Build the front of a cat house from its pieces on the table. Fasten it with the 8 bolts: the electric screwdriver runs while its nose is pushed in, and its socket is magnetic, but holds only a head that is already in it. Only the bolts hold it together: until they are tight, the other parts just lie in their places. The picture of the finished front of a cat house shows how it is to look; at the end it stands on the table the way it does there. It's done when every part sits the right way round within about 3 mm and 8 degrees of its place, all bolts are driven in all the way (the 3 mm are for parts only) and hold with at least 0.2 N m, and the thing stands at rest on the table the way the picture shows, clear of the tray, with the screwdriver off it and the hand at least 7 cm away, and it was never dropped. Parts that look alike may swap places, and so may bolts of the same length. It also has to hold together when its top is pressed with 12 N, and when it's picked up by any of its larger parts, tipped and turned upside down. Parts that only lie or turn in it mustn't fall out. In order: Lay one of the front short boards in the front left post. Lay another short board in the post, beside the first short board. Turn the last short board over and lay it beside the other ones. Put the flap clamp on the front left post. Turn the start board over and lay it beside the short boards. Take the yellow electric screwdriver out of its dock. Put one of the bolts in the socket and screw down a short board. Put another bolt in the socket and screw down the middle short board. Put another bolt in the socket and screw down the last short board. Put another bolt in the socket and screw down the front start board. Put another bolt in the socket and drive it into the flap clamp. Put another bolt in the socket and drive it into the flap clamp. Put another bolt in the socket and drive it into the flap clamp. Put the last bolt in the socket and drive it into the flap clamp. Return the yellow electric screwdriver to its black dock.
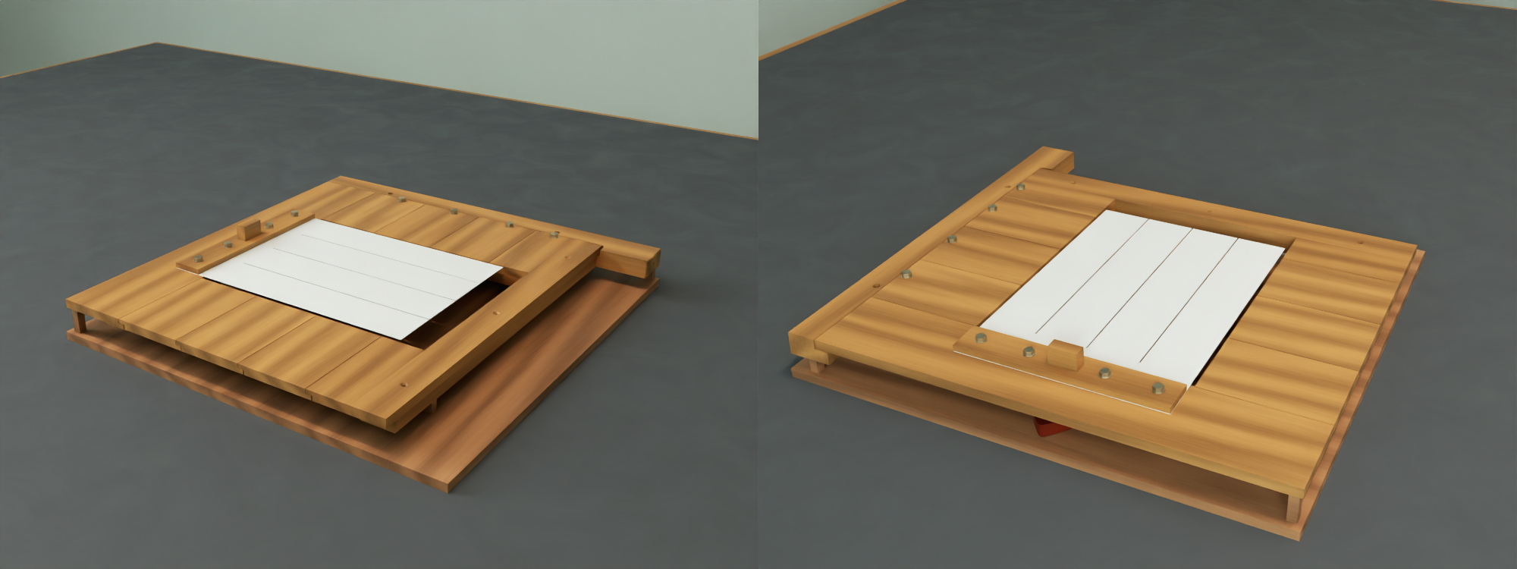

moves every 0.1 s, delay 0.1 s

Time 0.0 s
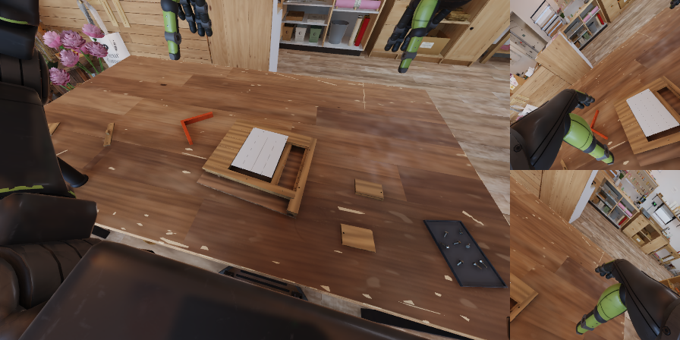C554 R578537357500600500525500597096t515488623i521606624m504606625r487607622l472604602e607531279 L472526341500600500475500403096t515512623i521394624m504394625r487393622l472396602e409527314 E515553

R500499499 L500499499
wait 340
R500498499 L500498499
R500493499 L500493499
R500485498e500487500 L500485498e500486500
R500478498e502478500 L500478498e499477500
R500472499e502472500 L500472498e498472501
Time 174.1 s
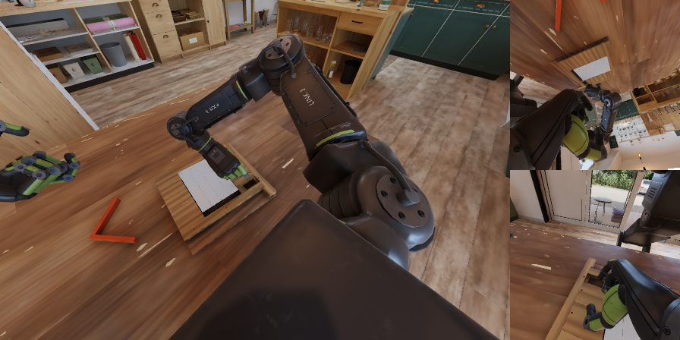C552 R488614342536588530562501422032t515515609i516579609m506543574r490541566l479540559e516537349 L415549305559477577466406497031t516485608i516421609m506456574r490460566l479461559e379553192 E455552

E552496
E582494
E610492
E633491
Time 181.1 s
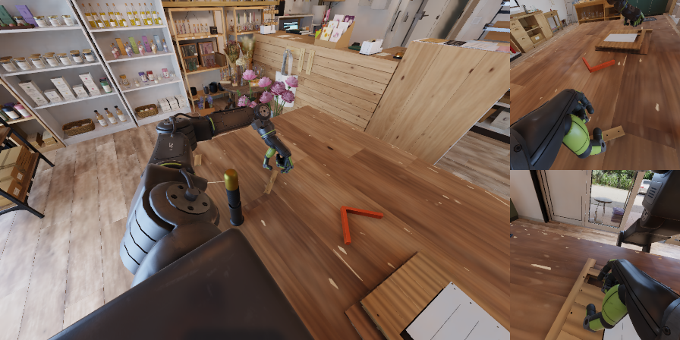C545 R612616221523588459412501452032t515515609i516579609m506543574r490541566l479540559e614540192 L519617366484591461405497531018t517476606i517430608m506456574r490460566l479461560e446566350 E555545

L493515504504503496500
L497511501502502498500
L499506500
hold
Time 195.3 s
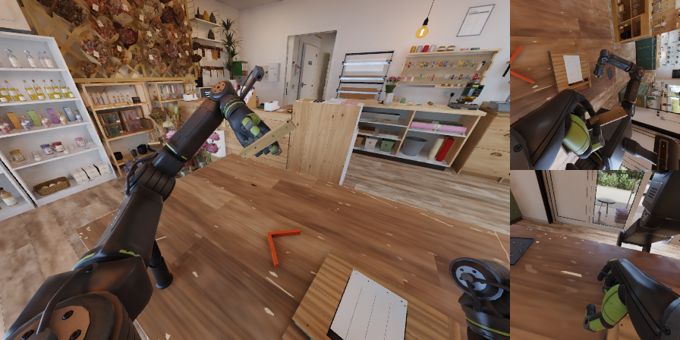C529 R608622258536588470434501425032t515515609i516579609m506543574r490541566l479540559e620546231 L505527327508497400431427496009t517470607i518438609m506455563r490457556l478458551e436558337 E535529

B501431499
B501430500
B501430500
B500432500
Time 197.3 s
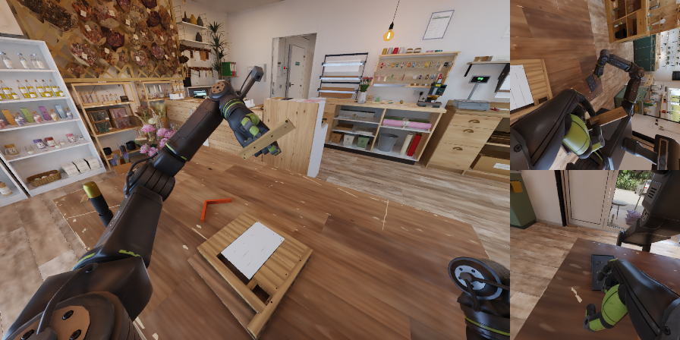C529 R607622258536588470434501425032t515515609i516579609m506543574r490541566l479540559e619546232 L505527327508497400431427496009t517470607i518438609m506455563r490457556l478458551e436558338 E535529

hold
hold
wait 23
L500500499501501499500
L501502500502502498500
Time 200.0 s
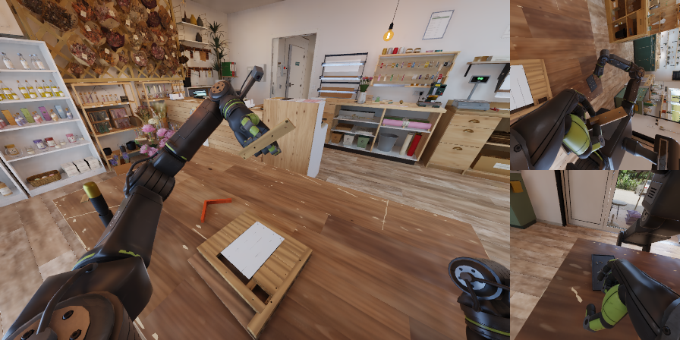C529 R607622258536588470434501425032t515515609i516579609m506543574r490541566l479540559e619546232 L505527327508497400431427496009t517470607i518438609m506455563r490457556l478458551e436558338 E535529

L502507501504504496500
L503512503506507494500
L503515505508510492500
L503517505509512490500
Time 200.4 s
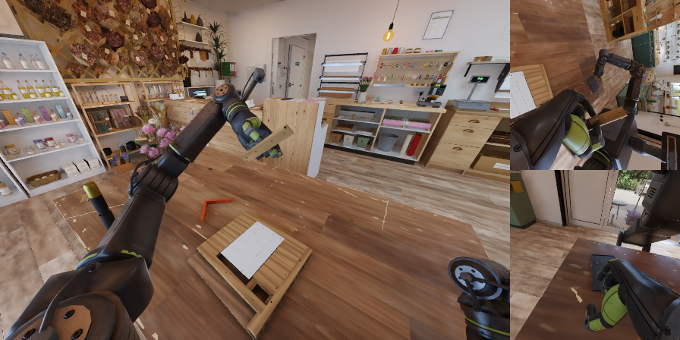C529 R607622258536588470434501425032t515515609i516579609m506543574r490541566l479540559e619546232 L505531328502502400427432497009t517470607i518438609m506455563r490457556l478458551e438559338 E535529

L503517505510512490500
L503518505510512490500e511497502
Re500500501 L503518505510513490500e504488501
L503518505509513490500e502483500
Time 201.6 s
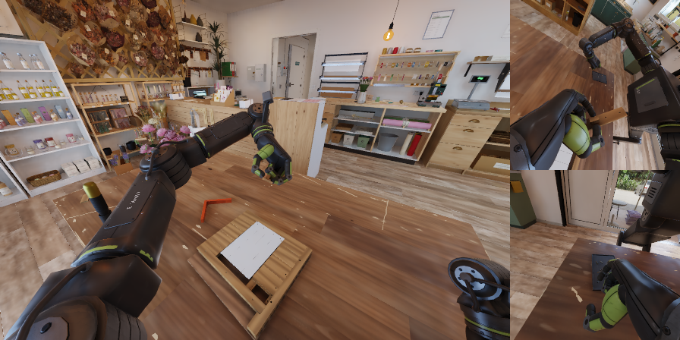C529 R607623258536588470434501425032t515515609i516579609m506543574r490541566l479540559e619546232 L507557337459547422410466527009t517470607i518438609m506455563r490457556l478458551e448547339 E535529

L502517504506515491500e514490499
L503516505507515491500e514490499
L502518504506516492500e514492499
L502516504506516492500e514494499
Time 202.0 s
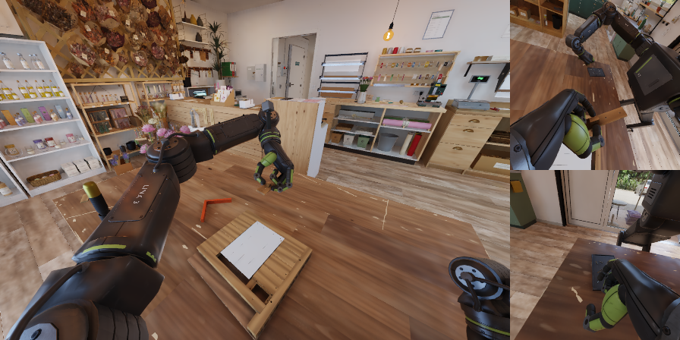C529 R607622258536588470434501425032t515515609i516579609m506543574r490541566l479540559e619546232 L508564340450560437414474544009t517470607i518438609m506455563r490457556l478458551e453542339 E535529

L502517504505516492500e514496499
L502517504505516492500
L501516503505517492500e513499500
L501516503504517493500
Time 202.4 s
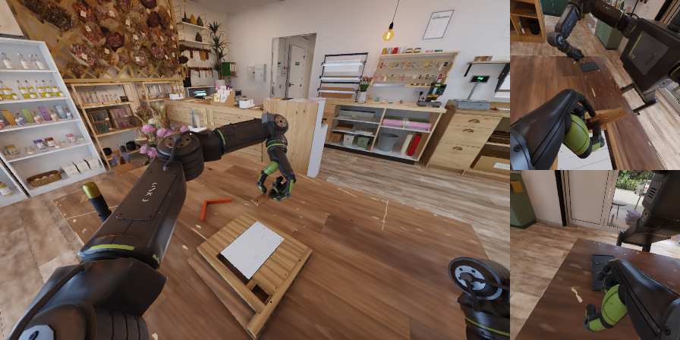C529 R607622258536588470434501425032t515515609i516579609m506543574r490541566l479540559e619546232 L508573343445570455424480562009t517470607i518438609m506455563r490457556l478458551e459540339 E535529

L501516503504517493500e512500499
L501516503503516493500
L501516503503517494500
L501517504503518494500e511504500
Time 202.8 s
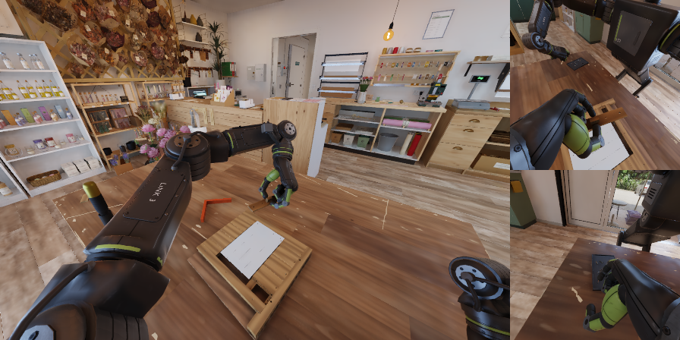C529 R607622258536588470434501425032t515515609i516579609m506543574r490541566l479540559e619545232 L509580346444578473440483578009t517470607i518438609m506455563r490457556l478458551e463540338 E535529

L501518503502518494500
L501517503501517494500
L500516503501517495500e510505500
L500517504501518495500
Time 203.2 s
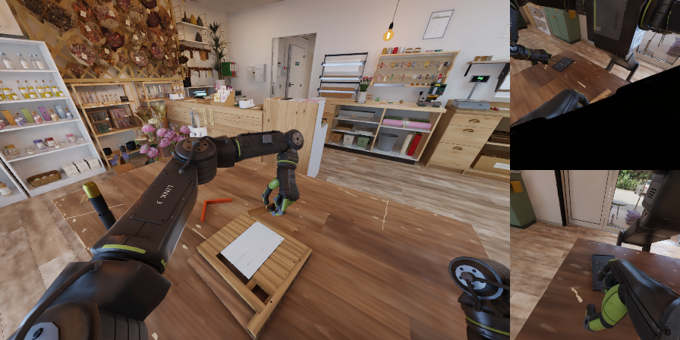C529 R607622258536588470434501425032t515515609i516579609m506543574r490541566l479540559e619546232 L510588349446584490461486591009t517470607i518438609m506455563r490457556l478458551e466543339 E535529

L501517504501518496500
L501517504500518496500
L500516504500518496500e511502499
L500517505499519497500e512497498
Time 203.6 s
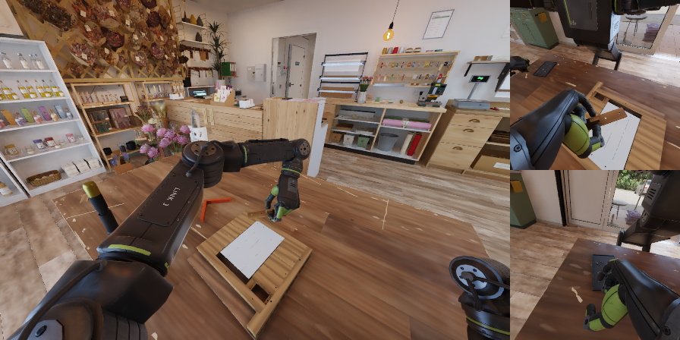C529 R607622258536588470434501425032t515515609i516579609m506543574r490541566l479540559e619545232 L510596351451587504485487598008t517470607i518438609m506455563r490457556l478458551e470545339 E535529

L500516505499519497500
L500516505499518498500
L500518505498518498500
L500517505497518498500
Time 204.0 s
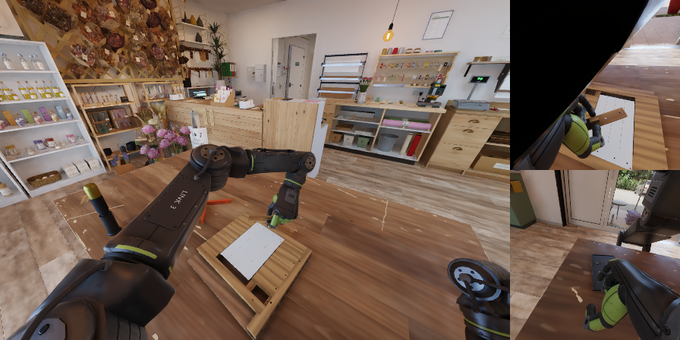C529 R607623258536588470434501425032t515515609i516579609m506543574r490541566l479540559e619546232 L511605354457589515512489599008t517470607i518438609m506455563r490457556l478458551e474547338 E535529

L500516505497518499500e511507498
L500516505497518500500
L500516505497518500500
L500517505496518500500
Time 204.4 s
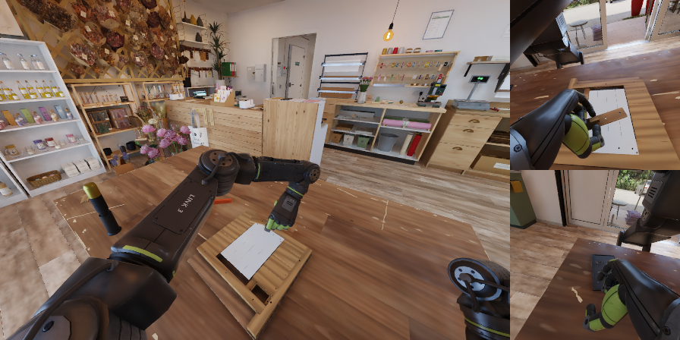C529 R607623258536588470434501425032t515515609i516579609m506543574r490541566l479540559e619546232 L511612357464591522538493592008t517470607i518438609m506455563r490457556l478458551e478550338 E535529

L500517505496518501500
L500517504496516501500
L500518503497512500500
L500519502499507500500e509509497
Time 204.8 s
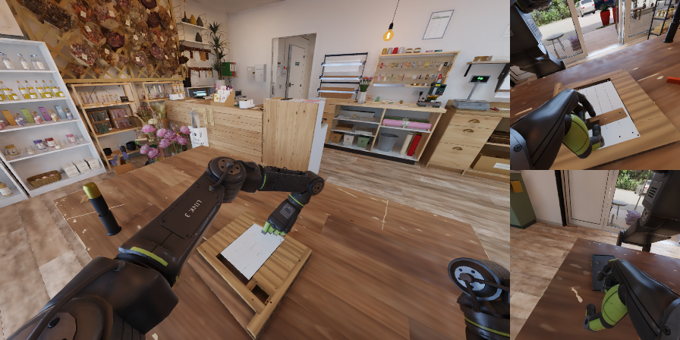C529 R607623258536588470434501425032t515515609i516579609m506543574r490541566l479540559e619546232 L512620360469592524560499580008t517470607i518438609m506455563r490457556l478458551e481554337 E535529

Re499501501 L500517501500504500500
L500511500
L500503500500500500500
hold
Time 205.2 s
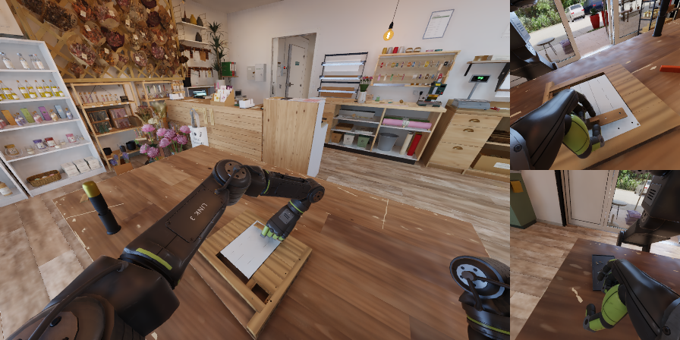C529 R607621258536588470434501425032t515515609i516579609m506543574r490541566l479540559e619545232 L512626361471592526566500575008t517470607i518438609m506455563r490457556l478458551e484556336 E535529

hold
L499499499
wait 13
Lt501495497
hold
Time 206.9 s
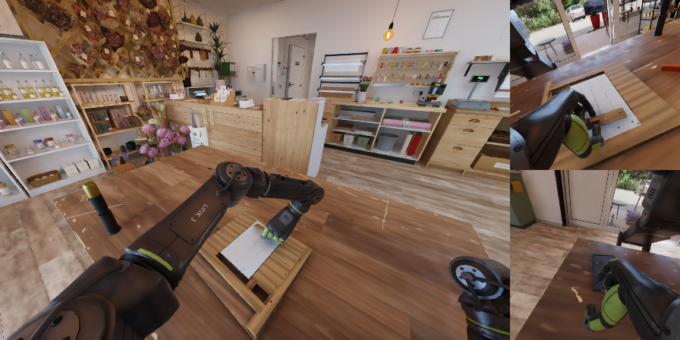C529 R607622258536588470434501425032t515515609i516579609m506543574r490541566l479540559e619545232 L512627361470592525566501575008t517470607i518438609m506455563r490457556l478458551e484557336 E535529

hold
hold
hold
hold
hold
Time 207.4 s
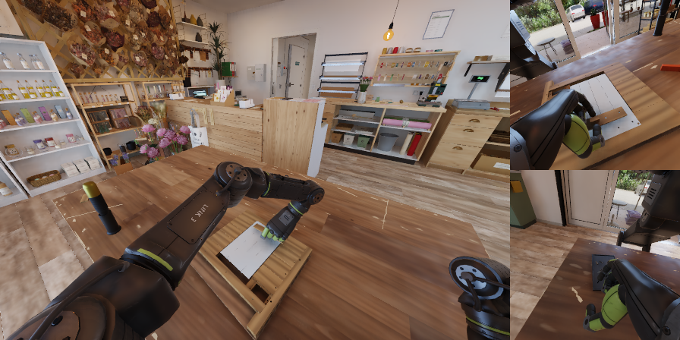C529 R607622258536588470434501425032t515515609i516579609m506543574r490541566l479540559e619545232 L512627361470592525566501575008t518470607i518438609m506455563r490457556l478458551e484557336 E535529

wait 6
Lt499496497
hold
hold
hold
hold
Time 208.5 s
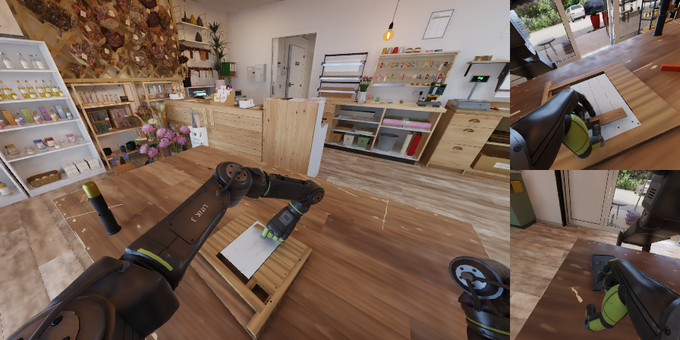C529 R607622258536588470434501425032t515515609i516579609m506543574r490541566l479540559e619545232 L512627361470592525566501575008t517470607i518438609m506455563r490457556l478458551e484557336 E535529

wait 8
L499500502501500501500t500496498
L500501506502500502500
L500503510503499504500
L500504513504499505500
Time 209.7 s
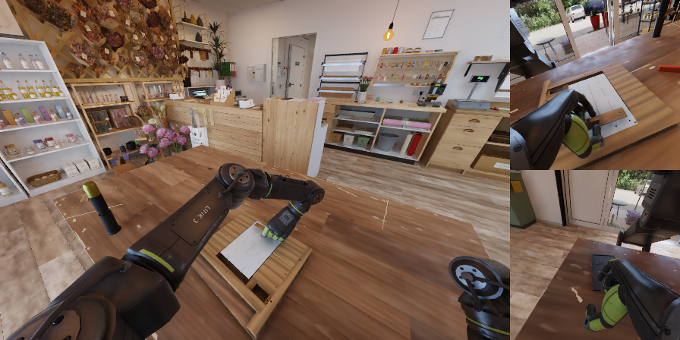C529 R607622258536588470434501425032t515515609i516579609m506543574r490541566l479540559e619545232 L512628363468591527566501576008t517470607i518438609m506455563r490457556l478458551e486558336 E535529

L500505512503499504500
L500504508502500503500
L499504504502500502500
L499503501
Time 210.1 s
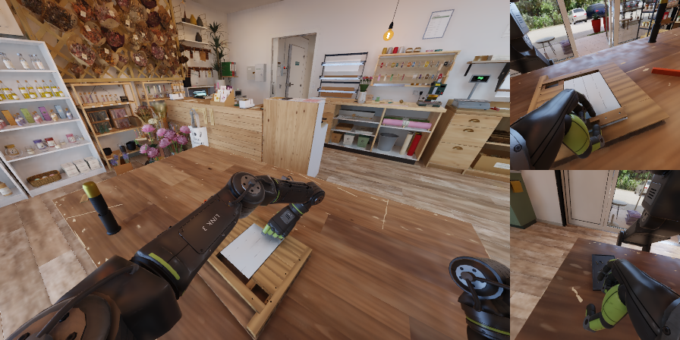C529 R607622258536588470434501425032t515515609i516579609m506543574r490541566l479540559e619545232 L512630367463588530565502576008t517470607i518438609m506455563r490457556l478458551e492562333 E535529

L499503499
L499502499
L499501499t500498499i500503499
Lt500501500i500499500
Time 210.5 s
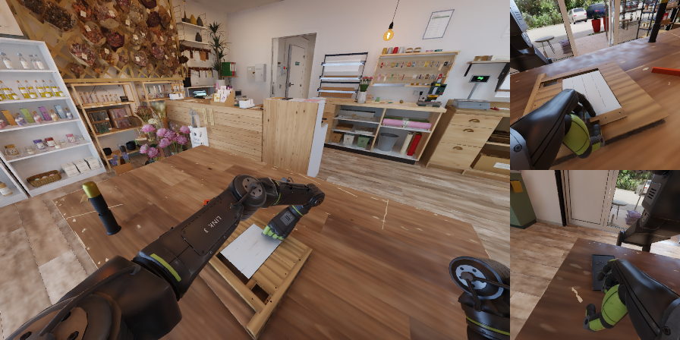C529 R607622258536588470434501425032t515515609i516579609m506543574r490541566l479540559e619545232 L512632368462588530564501576008t517470607i518438609m506455563r490457556l478458551e493564332 E535529

Lt500503500i500498500
hold
Lt500501500i499497500m500500501r500501501l500500501
Lt500499500i500499500m500501505r500502505l500502504
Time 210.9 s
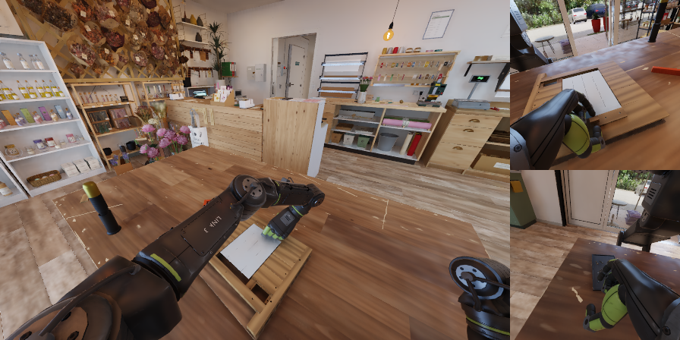C529 R607622258536588470434501425032t515515609i516579609m506543574r490541566l479540559e619545232 L512632368462588530564501576012t517472607i518436609m506455563r490457556l479458551e492564332 E535529

Li500500499m500501506r500503506
Rl500499501 L498499498m500500506r500502506l500501505
Lm500500506r500501505l500501505
Lm500500505r500500504
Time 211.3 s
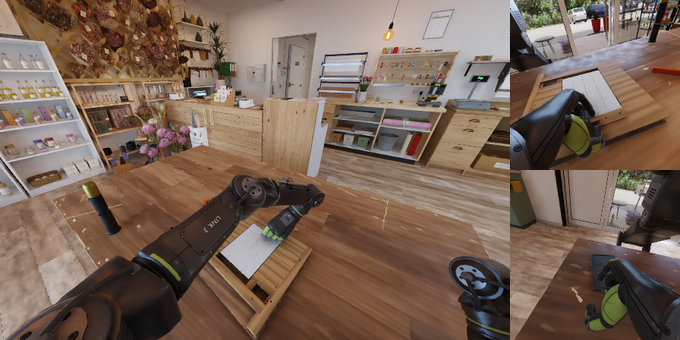C529 R607622258536588470434501425032t515515609i516579609m506543574r490541566l479539560e619545232 L512632367462588530565501576011t517471607i518435608m506456569r490460563l478460556e492564333 E535529

hold
L500498500
L501499501m500500501
L501499501
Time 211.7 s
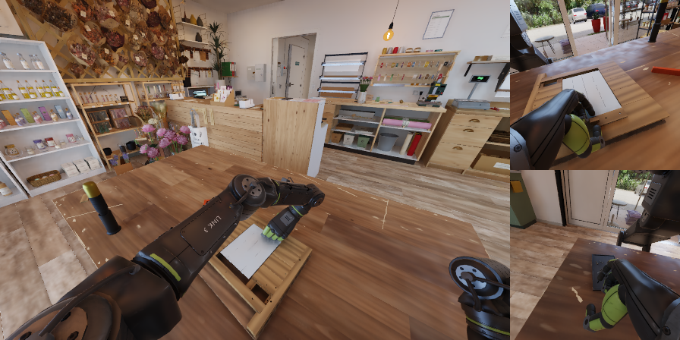C529 R607622258536588470434501425032t515515609i516579609m506543574r490541566l479539560e619545232 L512632368462588530564501576010t517471607i518435608m506456573r490460566l479461559e492564333 E535529

Ll500500501
hold
hold
L498499498t500501500i500499500
Lt500505501i500495500
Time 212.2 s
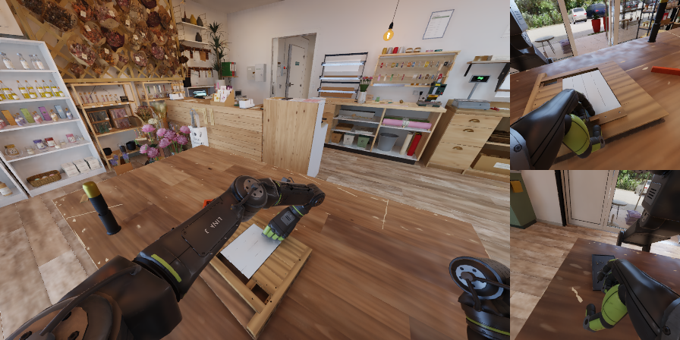C529 R607622258536588470434501425032t515515609i516579609m506543574r490541566l479539560e619545232 L512632368462588530564501576010t517471607i517435608m506456574r490460566l479461560e493564332 E535529

Lt500505500
hold
hold
hold
Li499500500
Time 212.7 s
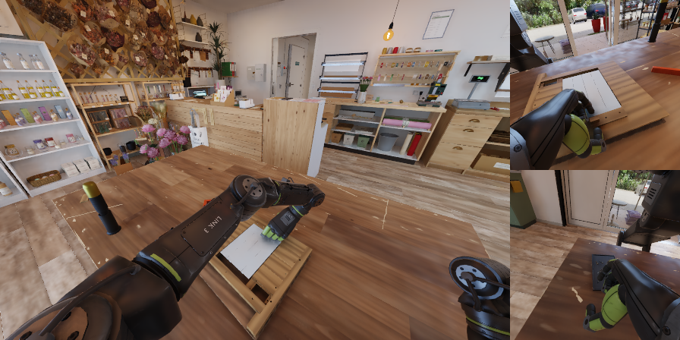C529 R607622258536588470434501425032t515515609i516579609m506543574r490541566l479539560e619545232 L512632368462588530564501576018t517476607i517430608m506456574r490460566l479461560e493564332 E535529

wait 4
L499496499
L499493499
L499486499
L498479499
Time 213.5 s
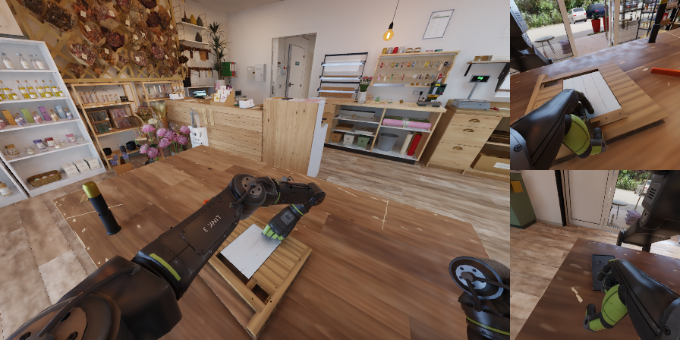C529 R607622258536588470434501425032t515515609i516579609m506543574r490541566l479539560e619545232 L512630368462588530565501576018t517476607i517430608m506456574r490460566l479461560e492563333 E535529

L498477500
L499482499
L499489499
L499496499
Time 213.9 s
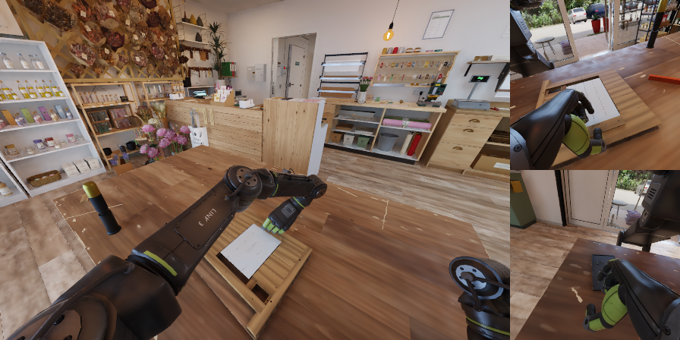C529 R607622258536588470434501425032t515515609i516579609m506543574r490541566l479539560e619545232 L512622368463588530565501576018t517476607i517430608m506456574r490460566l479461560e490558334 E535529

hold
hold
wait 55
R499491499 L499491499e503492499
R499480499e500491496 L499480499e503482498
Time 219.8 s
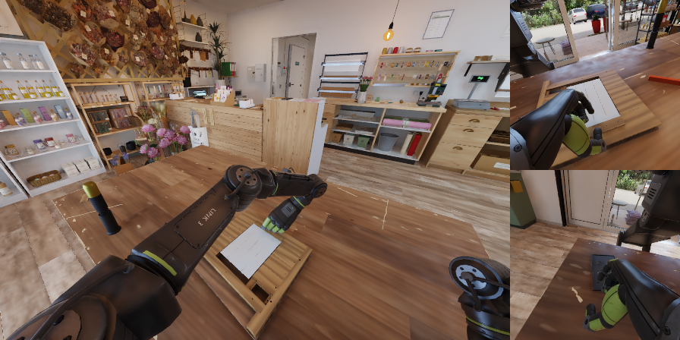C529 R607622258536588470434501425032t515515609i516579609m506543574r490541566l479539560e619545232 L512622368462588530565501576018t517476607i517430608m506456574r490460566l479461560e490558334 E535529

R500474500 L499473500e503477497
R499475498 L498474499e502480496
R499479499 L499478499
L499492499
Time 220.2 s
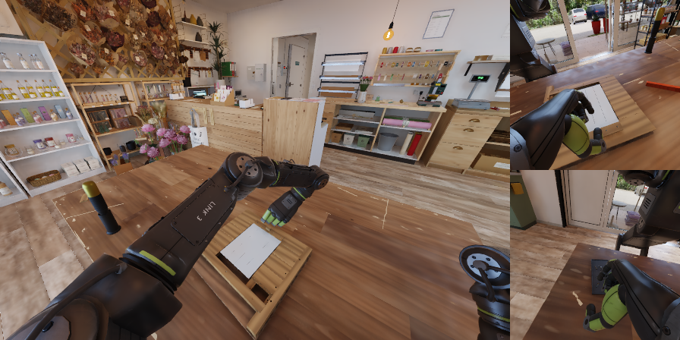C529 R607612258536588470434501425032t515515609i516579609m506543574r490541566l479539560e619540229 L512612368462588531565501576018t517476607i517430608m506456574r490460566l479461560e490548333 E535529

hold
hold
hold
hold
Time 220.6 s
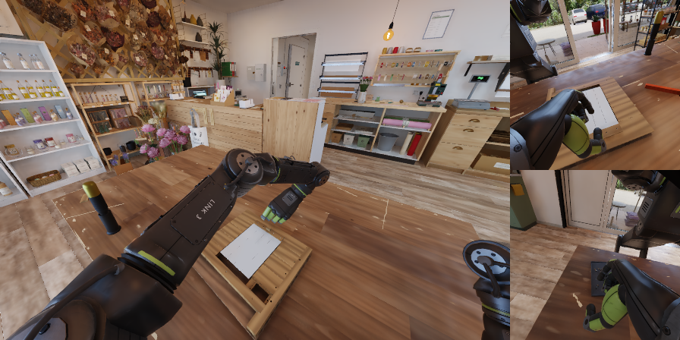C529 R607611258536588470434501425032t515515609i516579609m506543574r490541566l479539560e619539229 L512610368462588530564501576018t517476607i517430608m506456574r490460566l479461560e490547333 E535529

B499502500
B498506500
R498498500 B497512500
B496517500
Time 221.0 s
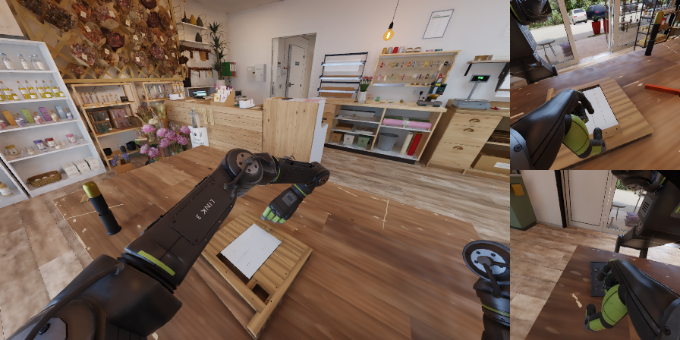C529 R607611258536588470434501425032t515515609i516579609m506543574r490541566l479539560e618539229 L512610368462587530564501576018t517476607i517430608m506456574r490460566l479461560e489547333 E535529

B494522500
B493528500
B492533500
B490537500
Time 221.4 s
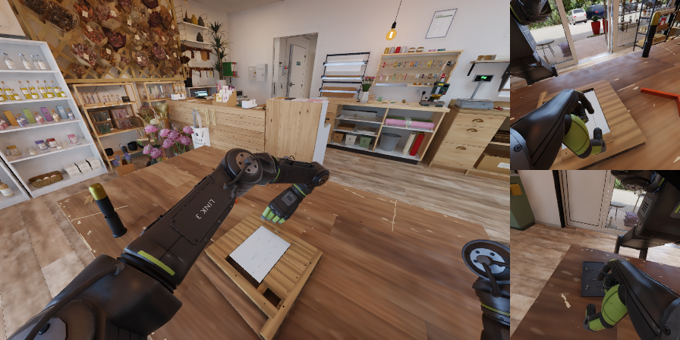C529 R606611258536588470434501425032t515515609i516579609m506543574r490541566l479539560e618539229 L512610368462587530564501576018t517476607i517430608m506456574r490460566l479461560e489547333 E535529

B489541500
B488546500
L499499499 B487550500
B486553500
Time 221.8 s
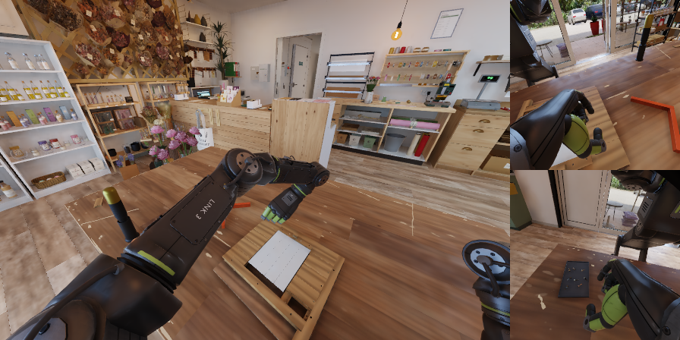C529 R607611258536588470434501425032t515515609i516579609m506543574r490541566l479539560e618539229 L512610368462587530564501576018t517476607i517430608m506456574r490460566l479461560e489547333 E535529

B485557500
B484561500
B483564500
B482566500
